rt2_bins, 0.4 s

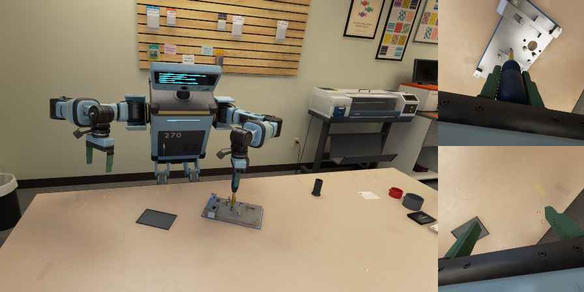R 453 -382 232, 12 -12 -98, -71 -70 0, 110. L 558 178 170, 1 -1 -100, -99 17 -1, 34. Base. Camera 1467 -184 731, -89 27 -38, 26 96 7

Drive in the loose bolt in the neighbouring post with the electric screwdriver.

0 128 128 128 128 128 128 0 128 128 128 128 128 128 255 128 128 128
